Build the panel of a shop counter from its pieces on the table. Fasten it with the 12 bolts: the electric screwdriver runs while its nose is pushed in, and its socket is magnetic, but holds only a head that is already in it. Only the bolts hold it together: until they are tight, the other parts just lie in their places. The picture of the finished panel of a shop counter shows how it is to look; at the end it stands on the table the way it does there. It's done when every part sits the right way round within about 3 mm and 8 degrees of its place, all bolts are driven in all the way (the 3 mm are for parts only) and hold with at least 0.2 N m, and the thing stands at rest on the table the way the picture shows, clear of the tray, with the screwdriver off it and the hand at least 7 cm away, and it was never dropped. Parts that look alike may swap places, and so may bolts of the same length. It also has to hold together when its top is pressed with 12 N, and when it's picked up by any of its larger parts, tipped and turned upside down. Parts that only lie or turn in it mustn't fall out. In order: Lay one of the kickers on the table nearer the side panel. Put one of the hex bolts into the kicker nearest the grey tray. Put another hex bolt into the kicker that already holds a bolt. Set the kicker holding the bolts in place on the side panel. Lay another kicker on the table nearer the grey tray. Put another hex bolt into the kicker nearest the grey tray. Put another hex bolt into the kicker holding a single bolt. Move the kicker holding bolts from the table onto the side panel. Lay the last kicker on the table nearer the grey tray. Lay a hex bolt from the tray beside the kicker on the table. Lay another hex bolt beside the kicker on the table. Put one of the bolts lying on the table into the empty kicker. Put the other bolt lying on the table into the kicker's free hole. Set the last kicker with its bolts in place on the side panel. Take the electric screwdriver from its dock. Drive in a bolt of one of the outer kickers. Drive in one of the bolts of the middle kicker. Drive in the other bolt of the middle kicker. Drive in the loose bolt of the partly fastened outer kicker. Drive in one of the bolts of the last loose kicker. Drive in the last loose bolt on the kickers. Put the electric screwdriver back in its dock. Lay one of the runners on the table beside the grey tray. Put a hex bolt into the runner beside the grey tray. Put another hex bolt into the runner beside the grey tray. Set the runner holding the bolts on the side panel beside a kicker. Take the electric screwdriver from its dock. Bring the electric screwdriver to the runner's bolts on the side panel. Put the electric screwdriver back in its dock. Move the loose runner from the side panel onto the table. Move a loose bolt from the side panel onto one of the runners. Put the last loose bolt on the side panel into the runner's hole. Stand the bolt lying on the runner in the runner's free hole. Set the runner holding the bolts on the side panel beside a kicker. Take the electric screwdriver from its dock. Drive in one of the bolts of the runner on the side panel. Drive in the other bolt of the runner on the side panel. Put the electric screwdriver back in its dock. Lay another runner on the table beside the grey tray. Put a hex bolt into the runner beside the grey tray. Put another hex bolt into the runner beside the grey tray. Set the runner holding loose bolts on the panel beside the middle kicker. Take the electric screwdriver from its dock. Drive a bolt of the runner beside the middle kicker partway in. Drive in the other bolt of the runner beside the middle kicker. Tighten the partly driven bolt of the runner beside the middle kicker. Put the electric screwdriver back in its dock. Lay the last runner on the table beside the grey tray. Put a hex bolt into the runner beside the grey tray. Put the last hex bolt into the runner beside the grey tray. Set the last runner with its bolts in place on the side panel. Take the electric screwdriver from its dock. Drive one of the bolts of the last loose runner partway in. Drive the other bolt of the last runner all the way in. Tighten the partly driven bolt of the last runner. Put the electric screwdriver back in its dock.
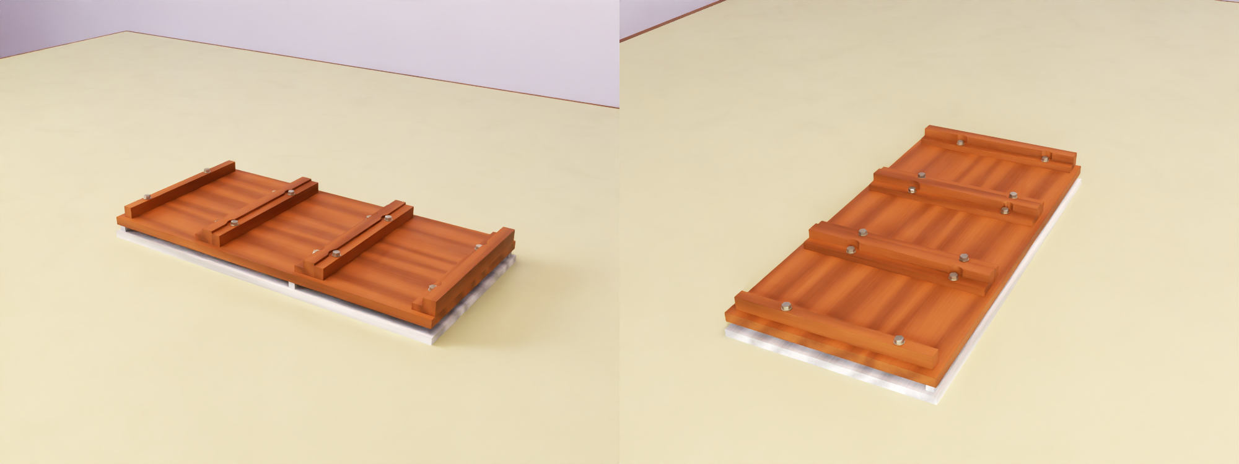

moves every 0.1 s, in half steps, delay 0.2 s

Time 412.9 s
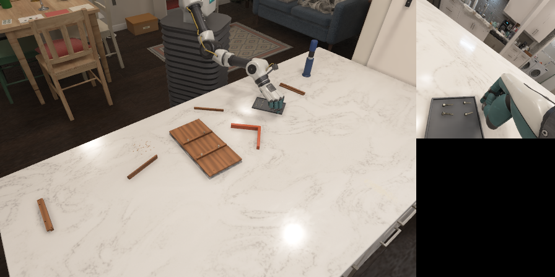C542 R577704522519597484553477418000t521544581i517548625m507543574r490540566l478539559e500666608

R496504502
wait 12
R499496503
R499498503
hold
R500500504
R502500508
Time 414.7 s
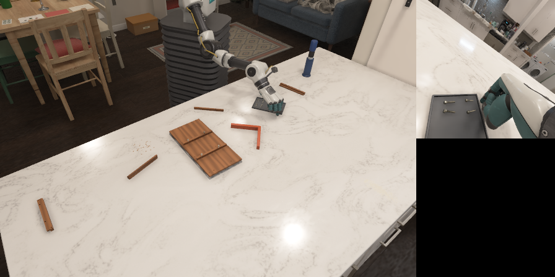C542 R577706521519597484553476418000t521544581i517548625m507543574r490540566l478539559e500666609

R504500514
R507500521
R514500529
R518500538
R528502551i501496499
R532500560i501495498
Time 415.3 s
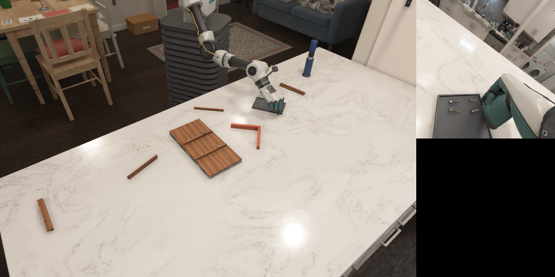C542 R578706524518597483552476418000t521544581i516552626m507543574r490540566l478539559e500668611

R531500567
R526500570
R519502570i502490497
R514502573i502489497
R508502574i502488496
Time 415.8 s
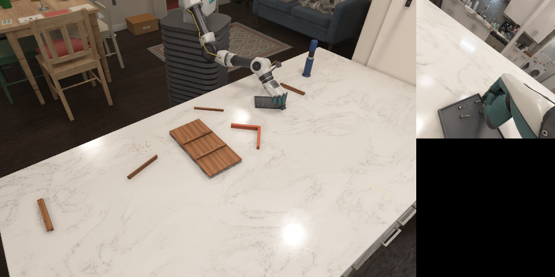C542 R585706537519597483552476418000t521544581i516554626m507543574r490540566l478539559e502673619

R501502572
R494504571
R489504571i503485495
R484504569i503483494
R478504567i503481493
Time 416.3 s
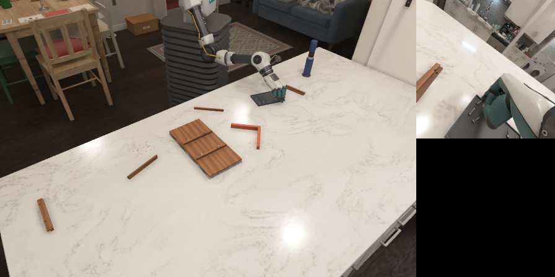C542 R586706553519597483552475418000t521544581i516555627m507543574r490540566l478539559e499680629

R471504566i502481493
R466504564i502484494
R460504561i503484494
R455504556i503483493
R452504553
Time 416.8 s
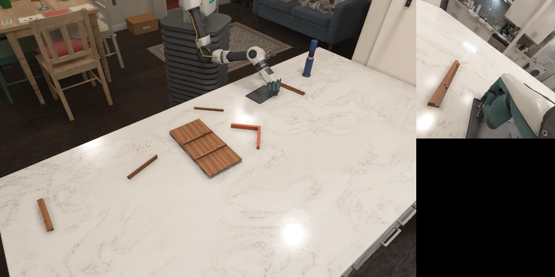C542 R580706569520597483552475418000t521544581i517550625m507543574r490540566l478539559e492685639

R448504550
R444504546
R439504539
R439504535
R437504530i501489495
